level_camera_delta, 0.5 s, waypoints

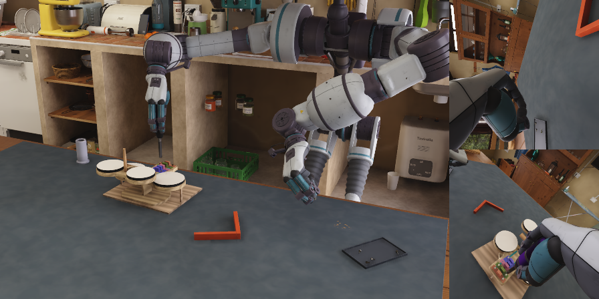R -215 571 1670, 0 100 1, -11 1 -99, 25, tips 22 36 153, 33 81 154, 9 82 154. L 254 667 1304, 56 73 -40, 45 14 88, 0, tips 24 -50 133, 28 -66 135, 9 -55 85. Base. Camera 1547, 0 37 93, 100 0 0

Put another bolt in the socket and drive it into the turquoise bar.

R540480460500499500485t502528490i498488497m500485494 L465495505489531489500t501498499i500502500m500500500 B500500500
